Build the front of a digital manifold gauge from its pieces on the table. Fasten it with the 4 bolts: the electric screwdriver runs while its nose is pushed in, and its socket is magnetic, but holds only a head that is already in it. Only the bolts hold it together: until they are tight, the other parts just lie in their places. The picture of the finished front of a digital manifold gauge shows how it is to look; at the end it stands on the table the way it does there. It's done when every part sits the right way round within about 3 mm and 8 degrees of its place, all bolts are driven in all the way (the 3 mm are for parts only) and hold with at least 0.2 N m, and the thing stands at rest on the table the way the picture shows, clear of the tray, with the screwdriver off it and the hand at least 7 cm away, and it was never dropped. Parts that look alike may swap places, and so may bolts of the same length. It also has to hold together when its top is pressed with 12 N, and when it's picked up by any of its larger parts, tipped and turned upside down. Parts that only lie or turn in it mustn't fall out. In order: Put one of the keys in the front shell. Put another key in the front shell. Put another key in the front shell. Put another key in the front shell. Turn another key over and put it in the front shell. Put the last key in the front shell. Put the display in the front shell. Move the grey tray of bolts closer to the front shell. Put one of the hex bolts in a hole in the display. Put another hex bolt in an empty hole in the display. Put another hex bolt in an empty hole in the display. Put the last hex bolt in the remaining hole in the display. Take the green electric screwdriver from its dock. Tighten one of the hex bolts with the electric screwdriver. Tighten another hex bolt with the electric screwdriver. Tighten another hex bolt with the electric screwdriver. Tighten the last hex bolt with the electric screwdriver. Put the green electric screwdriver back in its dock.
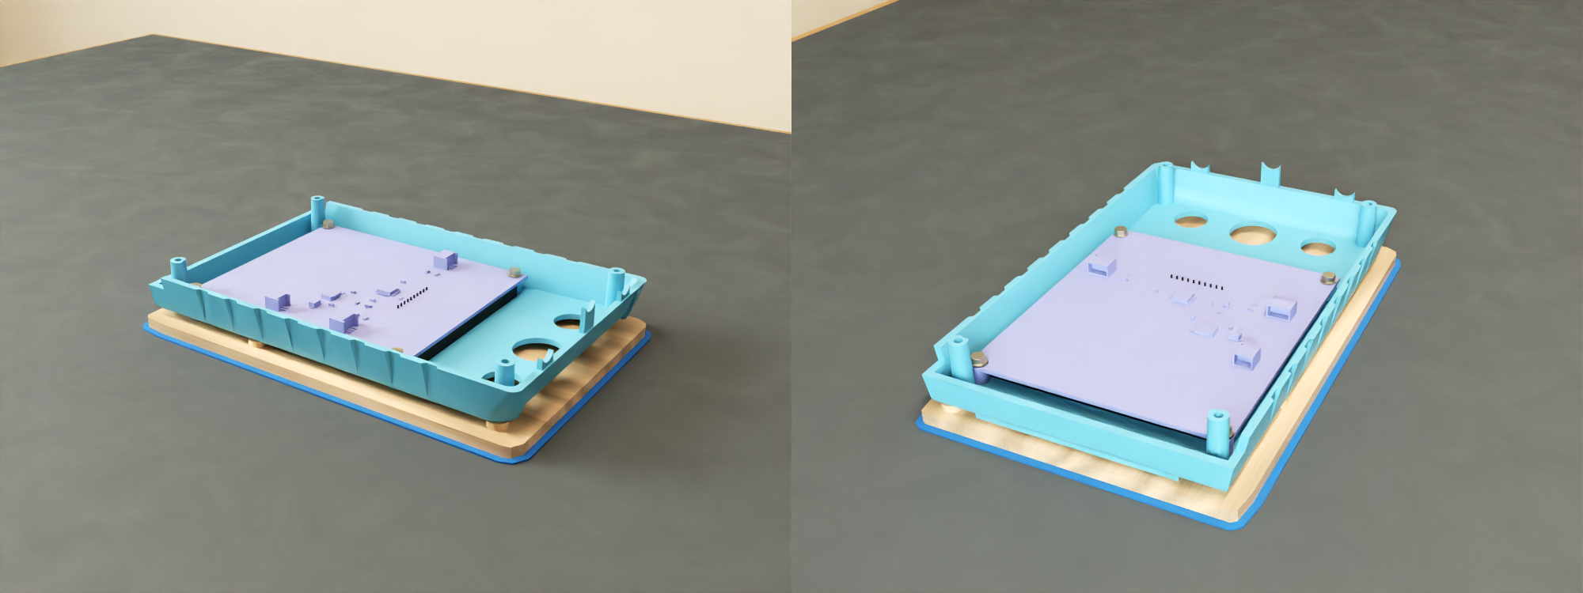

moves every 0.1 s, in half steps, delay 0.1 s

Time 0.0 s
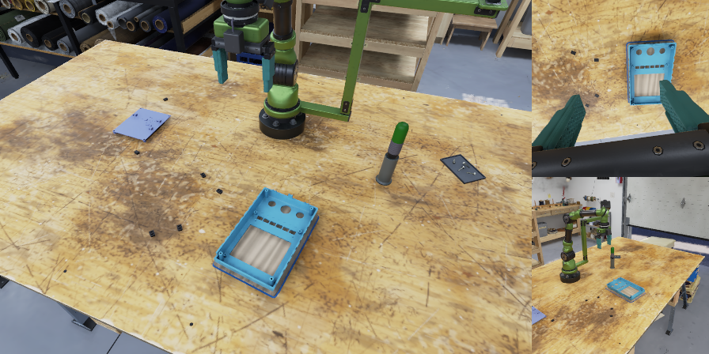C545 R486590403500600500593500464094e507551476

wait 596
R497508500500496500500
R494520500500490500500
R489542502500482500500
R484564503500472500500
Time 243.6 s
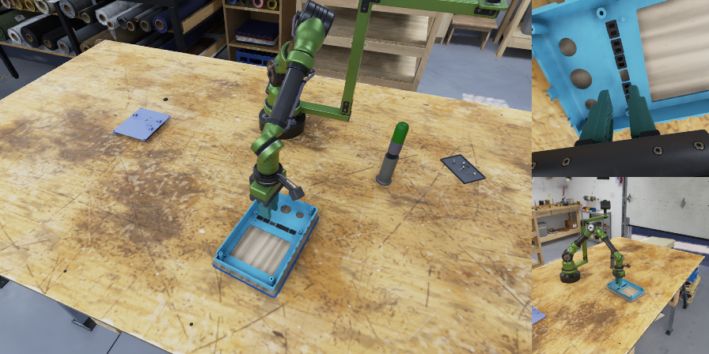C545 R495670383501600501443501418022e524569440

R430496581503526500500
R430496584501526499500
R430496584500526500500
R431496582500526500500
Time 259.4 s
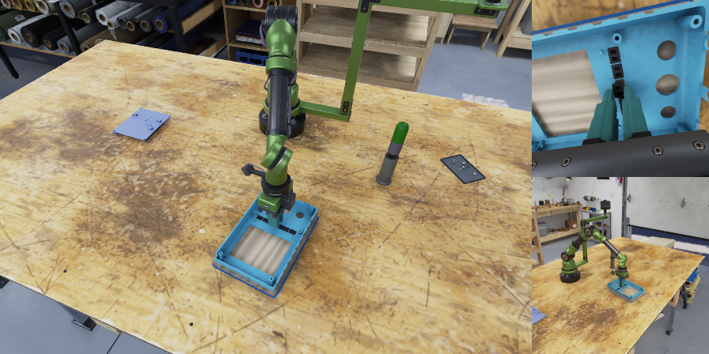C545 R503675374500600500548500588012e506571437

hold
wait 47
R500504500499500501500
R501512501496500501500
R503512503496500501500
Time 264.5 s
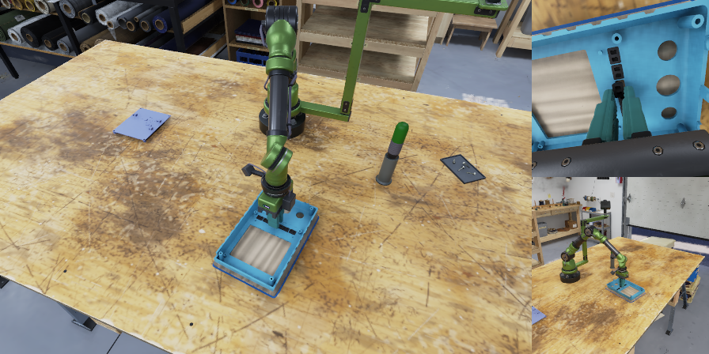C545 R503675374500600499548501588012e507571437

R501506501
R500502500
hold
R500502500
R501502499
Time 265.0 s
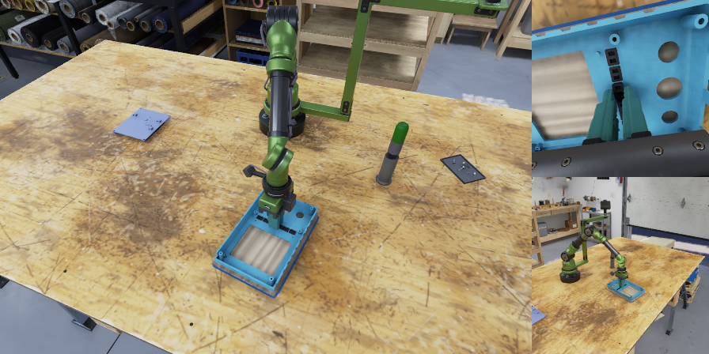C545 R503677374499600497548503588012e507571437

hold
hold
R501502501
hold
hold
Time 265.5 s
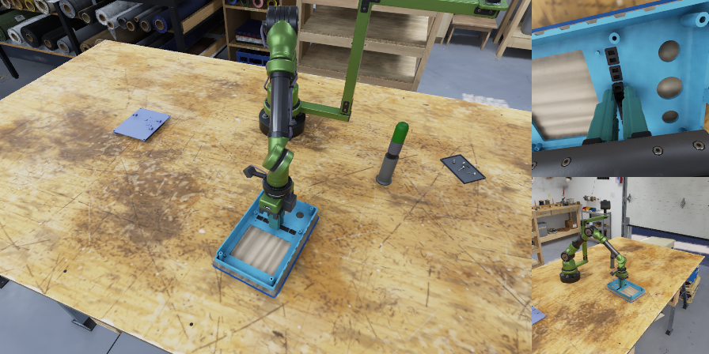C545 R503677374499600497548503588012e507571436

R500502500
hold
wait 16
R500500500500500500515
R500500500500500500504
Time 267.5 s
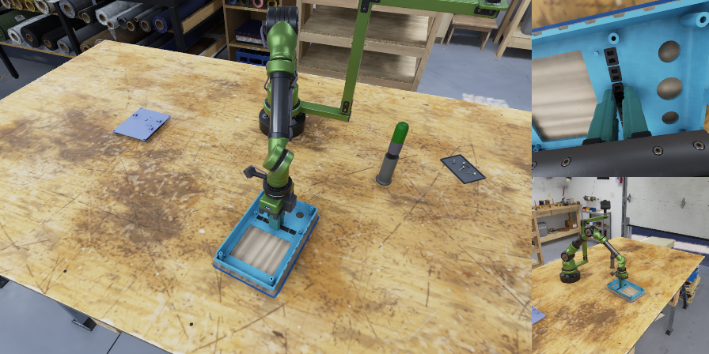C545 R503677374499600497548503588012e507571436

hold
hold
R500500500500500500495
hold
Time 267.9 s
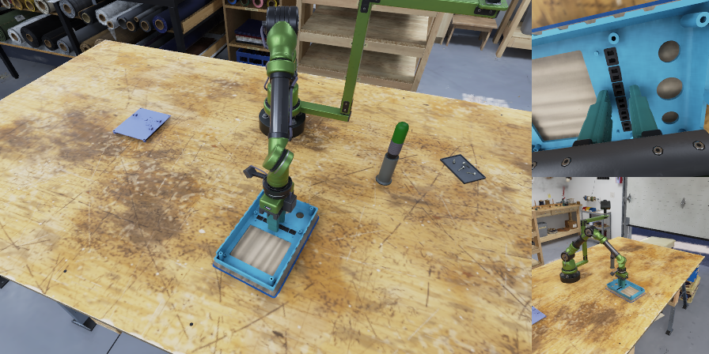C545 R503677374499600497548503588016e507571436

hold
hold
hold
R500500500500500500495
